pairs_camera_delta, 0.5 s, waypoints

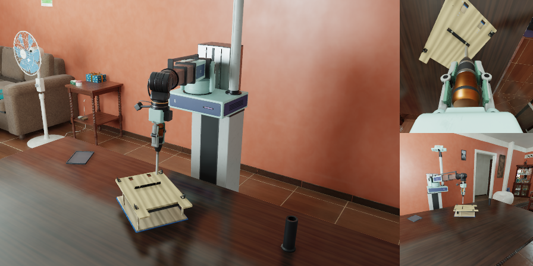R -157 31 1429, -8 94 34, 40 -29 87, 34. Base. Camera 792, 3 -94 -35

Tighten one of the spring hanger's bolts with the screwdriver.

position x=-7 y=+24 z=+13 rotation rx=-1.3 ry=+0.1 rz=-0.3 grip=-34
